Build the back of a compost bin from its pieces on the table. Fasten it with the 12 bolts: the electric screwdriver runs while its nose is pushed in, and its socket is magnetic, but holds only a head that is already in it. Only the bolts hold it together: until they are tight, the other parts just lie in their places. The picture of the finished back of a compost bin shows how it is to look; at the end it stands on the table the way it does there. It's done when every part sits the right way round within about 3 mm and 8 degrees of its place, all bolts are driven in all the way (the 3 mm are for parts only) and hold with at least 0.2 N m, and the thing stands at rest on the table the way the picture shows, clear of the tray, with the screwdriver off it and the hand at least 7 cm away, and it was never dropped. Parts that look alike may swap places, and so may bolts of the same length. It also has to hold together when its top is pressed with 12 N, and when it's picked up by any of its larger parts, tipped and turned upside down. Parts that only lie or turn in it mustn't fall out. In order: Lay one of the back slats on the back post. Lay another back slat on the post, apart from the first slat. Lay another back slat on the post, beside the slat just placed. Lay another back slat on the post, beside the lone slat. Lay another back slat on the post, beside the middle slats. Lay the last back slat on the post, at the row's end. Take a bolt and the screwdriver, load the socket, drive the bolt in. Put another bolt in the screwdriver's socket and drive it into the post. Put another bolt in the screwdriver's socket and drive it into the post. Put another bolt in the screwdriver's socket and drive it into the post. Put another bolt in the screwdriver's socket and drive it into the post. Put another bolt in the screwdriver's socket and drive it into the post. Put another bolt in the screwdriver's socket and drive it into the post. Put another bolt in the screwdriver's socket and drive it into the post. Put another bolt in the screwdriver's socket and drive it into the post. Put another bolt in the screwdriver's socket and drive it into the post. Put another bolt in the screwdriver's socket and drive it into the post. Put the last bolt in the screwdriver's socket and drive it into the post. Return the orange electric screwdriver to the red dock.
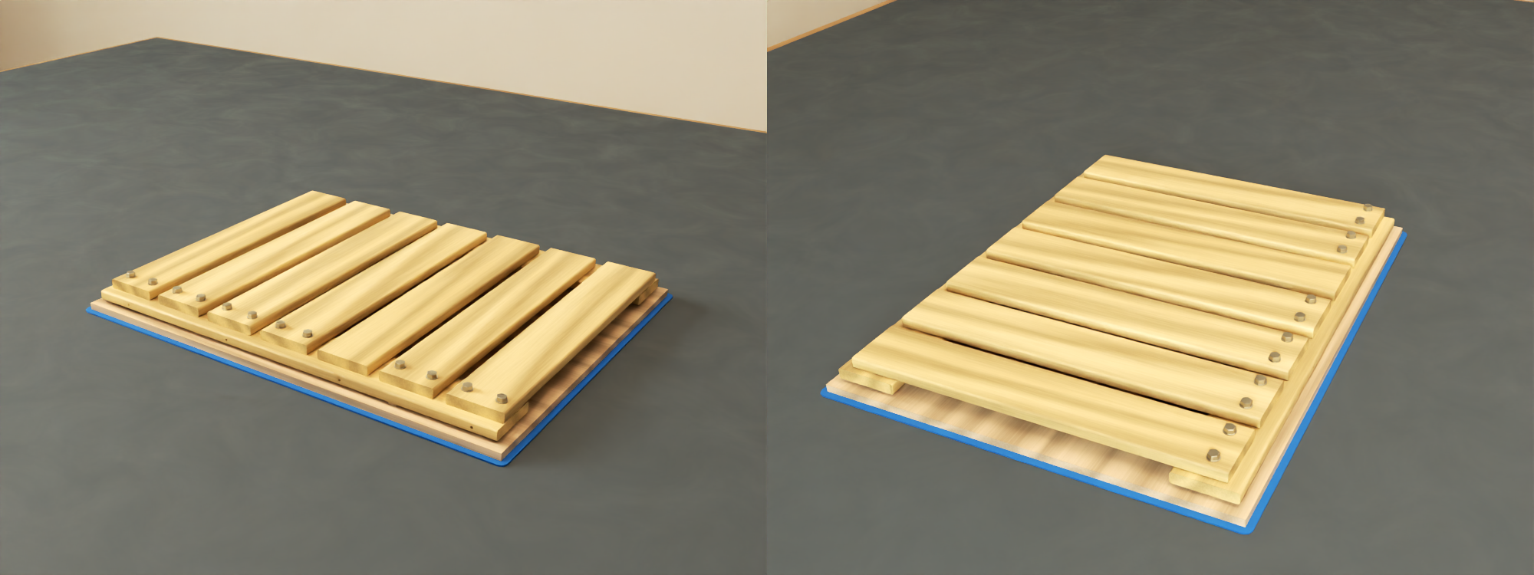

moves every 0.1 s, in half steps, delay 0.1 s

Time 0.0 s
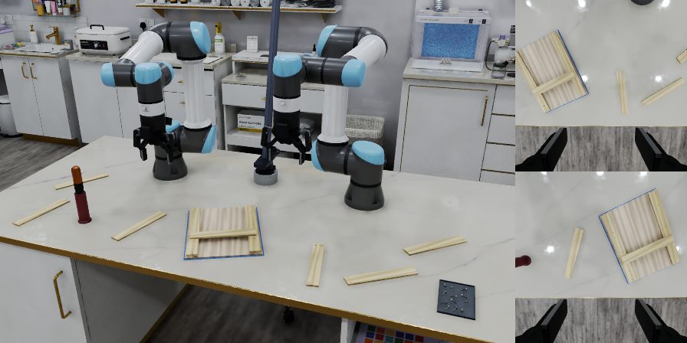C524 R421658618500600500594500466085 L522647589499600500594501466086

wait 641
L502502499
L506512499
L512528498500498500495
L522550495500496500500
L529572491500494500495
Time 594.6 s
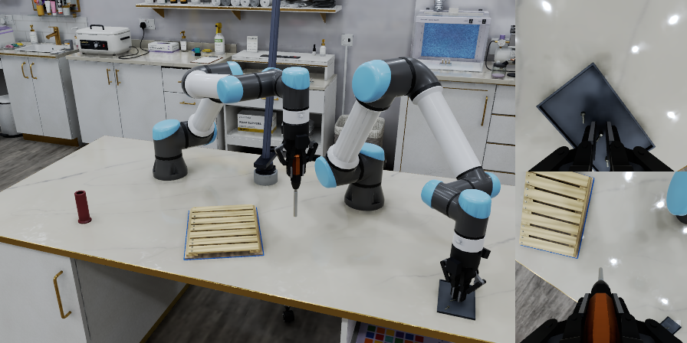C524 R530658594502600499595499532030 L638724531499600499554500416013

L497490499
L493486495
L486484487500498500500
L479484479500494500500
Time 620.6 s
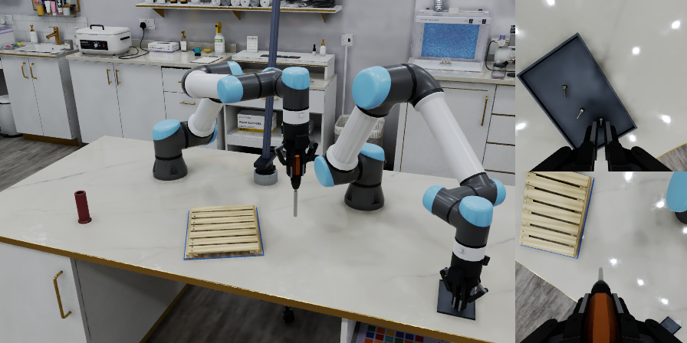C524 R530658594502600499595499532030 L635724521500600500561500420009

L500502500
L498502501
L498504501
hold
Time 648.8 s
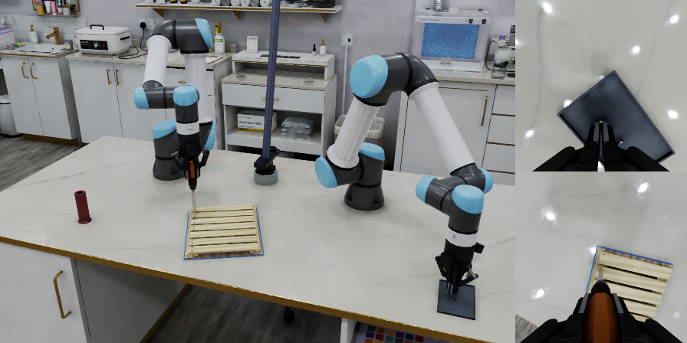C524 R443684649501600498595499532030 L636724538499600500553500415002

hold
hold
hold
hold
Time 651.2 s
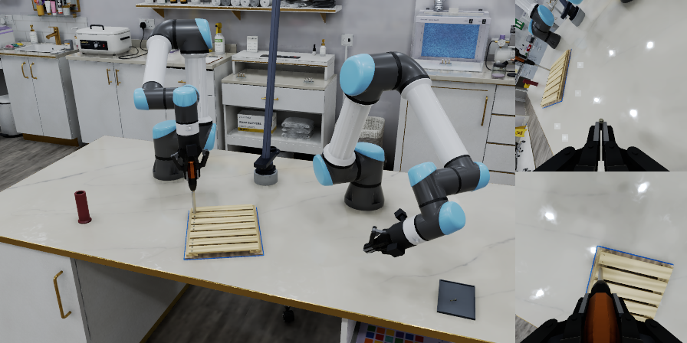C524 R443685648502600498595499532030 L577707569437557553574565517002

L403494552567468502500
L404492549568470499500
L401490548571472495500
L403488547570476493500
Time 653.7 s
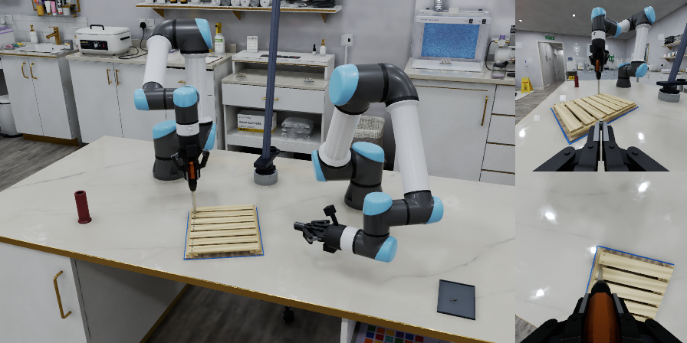C524 R443685648501600498595499532030 L532703592417505556556500583002

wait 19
R498508501
R500498500
R501486502
R508476498
R519462489
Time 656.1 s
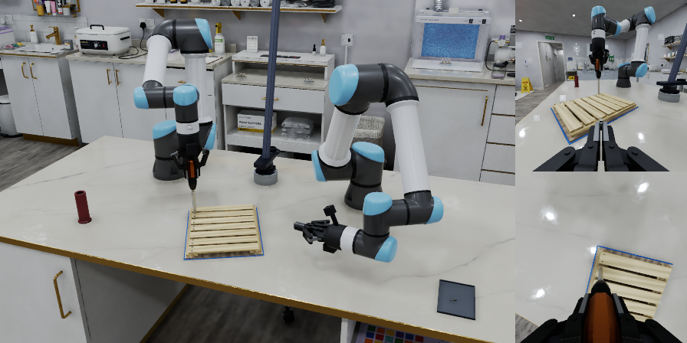C524 R443683648501600498595499532030 L532703592417505556556500583002

R538458477
R556462464
R569470455
R578474450
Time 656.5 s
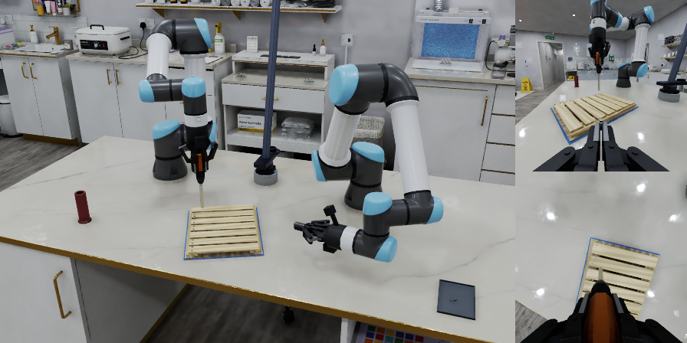C524 R455674641501600499595500532030 L532703592417505556556500583002

R583474447
R583476447
R585476446
R581474448
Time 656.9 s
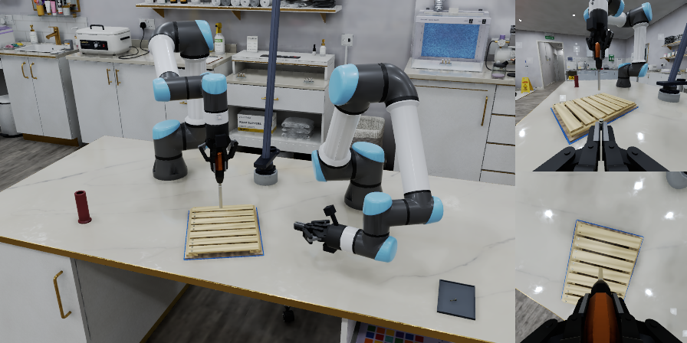C524 R473669630501600499595500532030 L532703592417505556556500583002

R583472447
R583472447
R582476445
R584476444
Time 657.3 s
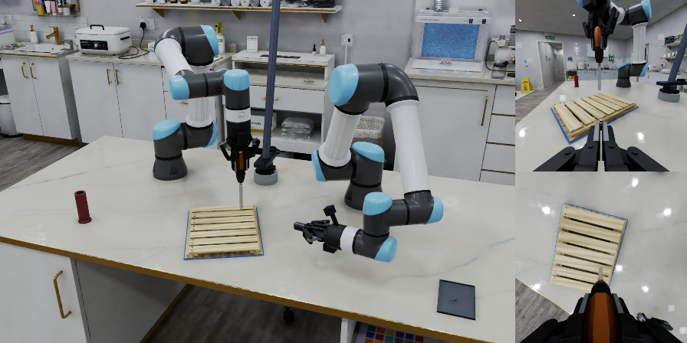C524 R491663618501600499595500532030 L532703592417505556556500583002

R581476448
R582474450
R581474448
R579474445
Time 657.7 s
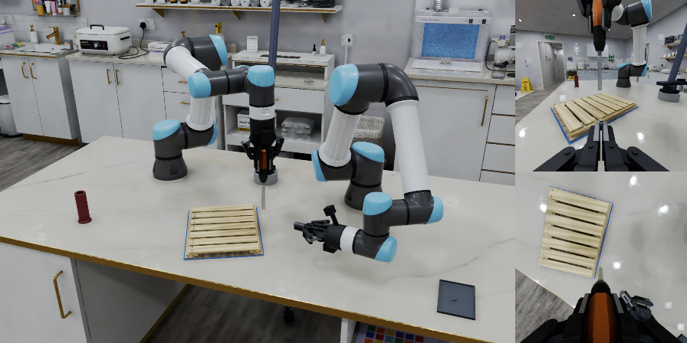C524 R510658607501600499595499532030 L532703592417505556556500583002

R576480447
R572488453
R561498462
R549506468
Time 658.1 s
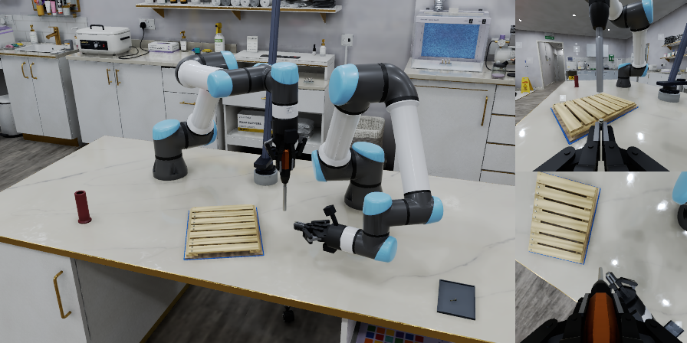C524 R525655596501600499595499532030 L532703592417505556556500583002

R533510477
R518510488
R509506495
hold
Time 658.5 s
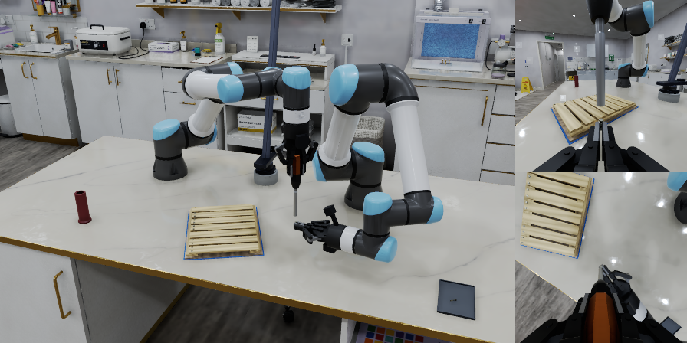C524 R530657593501600499595499532030 L532703592417505556556500583002

hold
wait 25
R500500500
R500504500
R500508500
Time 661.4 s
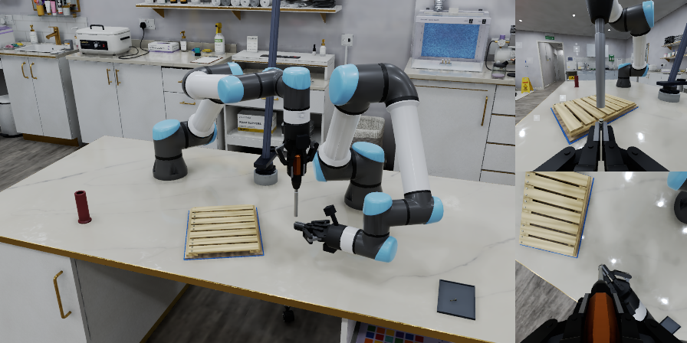C524 R530658593502600499595499532030 L532703592417505556556500583002

R500514500
R500518500
R501516502
R501510502 L500498500
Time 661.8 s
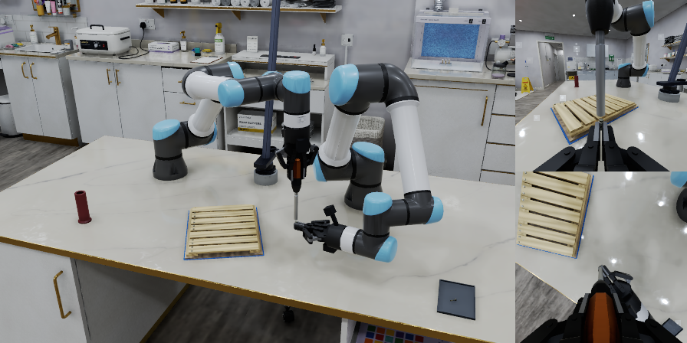C524 R530661593501600499595499532030 L532703592417505556556500583002

R500510500
R499512498
R499516498
R500514500
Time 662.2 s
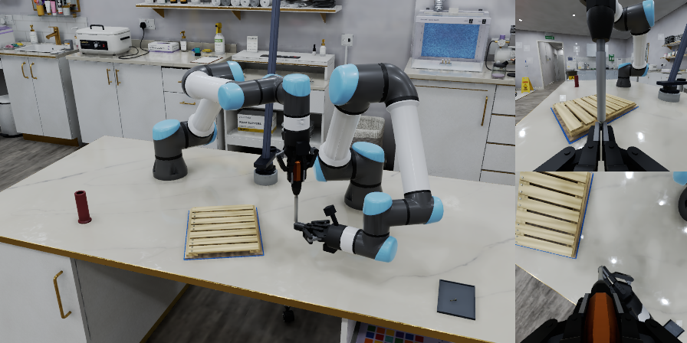C524 R530663593502600499595499532030 L532704592417506556556500583002

R500512500
hold
R500504500
R500502500
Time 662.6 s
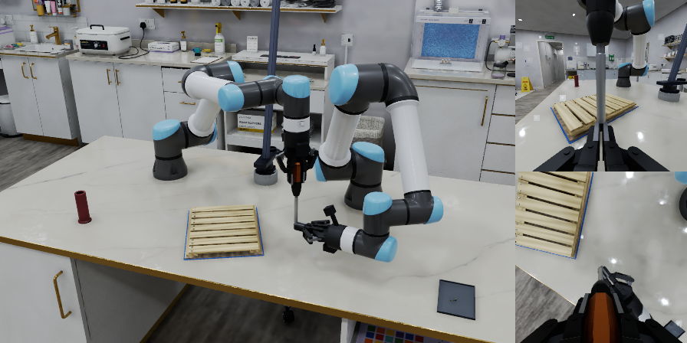C524 R530663593502600499595499532030 L532704592417506556556500583003

R500500500
R500500500 L500498500
hold
hold
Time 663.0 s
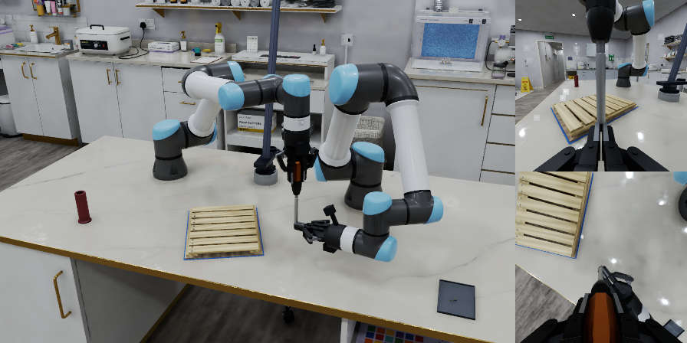C524 R530663593502600498595499532030 L532703592417506556556500583002

hold
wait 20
L500500500500500500503
hold
R501498502500500500500 L503498496
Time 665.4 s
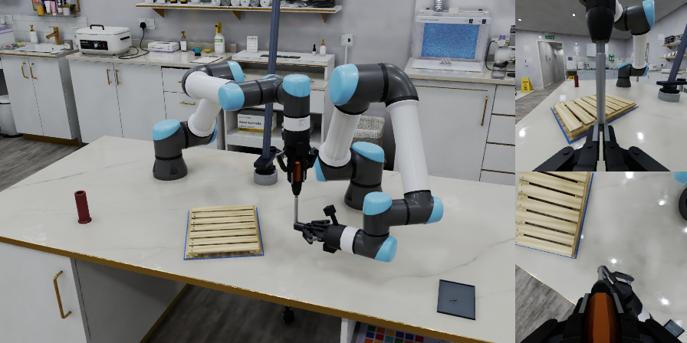C524 R530663593501600498595499532030 L532704592417506556556500583008

R501492502 L510498492
R497486502 L523498483497502502500
R493478504 L537500475487504505500
R482476512 L551500465472508507500
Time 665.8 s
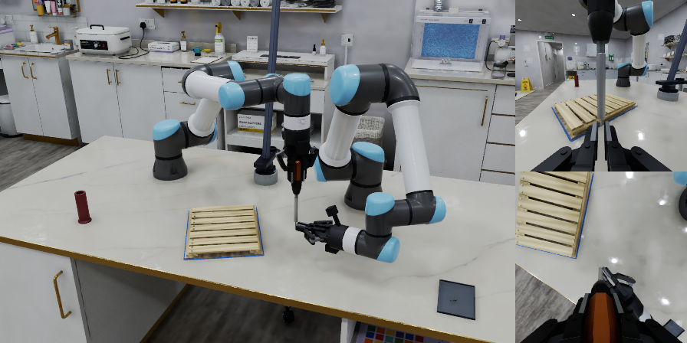C524 R530661594501600498595499532030 L536703590418506557557503582008

R467482523 L565502457456512511500
R449494535 L574506452442518514500
R434504546 L576508451431522516500
R424508553 L579508449428526515500
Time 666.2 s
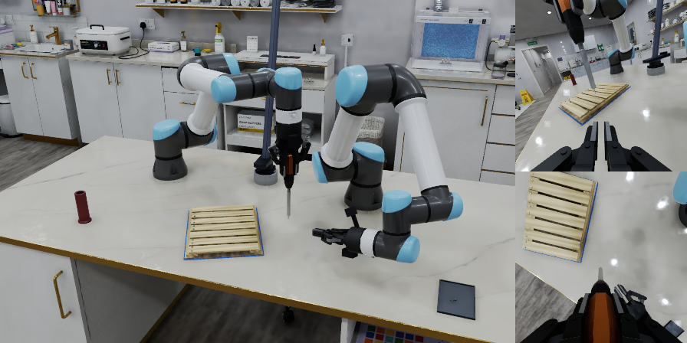C524 R521659600502600498595499532030 L550704580423521560563536569008

R421510560 L583508447427530513500
R423508559 L583508447430532509500
R422508557 L585508448431534508500
R419510556 L586510450435536506500
